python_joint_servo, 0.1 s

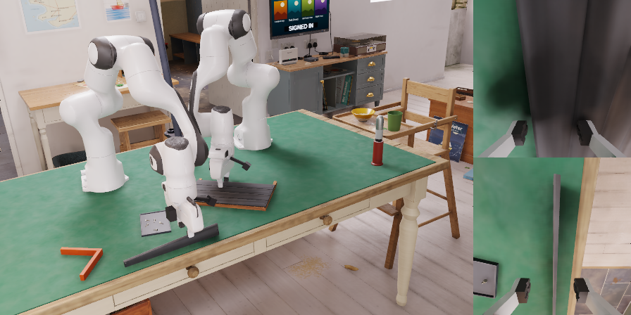R joints 22 34 -13 115 14 32 89, 653 -277 59, 0 0 -100, 100 -1 0, 52. L joints 67 26 -10 144 41 4 61, 368 14 27, 10 -10 -99, 69 -71 14, 59. Camera 1823 -744 797, -81 45 -38, 51 86 -5
right.servo_j([0.379, 0.598, -0.233, 2.011, 0.239, 0.563, 1.562])
right.gripper.move(0.052)
left.servo_j([1.161, 0.455, -0.179, 2.505, 0.719, 0.072, 1.060])
left.gripper.move(0.059)

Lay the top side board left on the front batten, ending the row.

right.servo_j([0.368, 0.639, -0.222, 1.986, 0.248, 0.547, 1.555])
right.gripper.move(0.048)
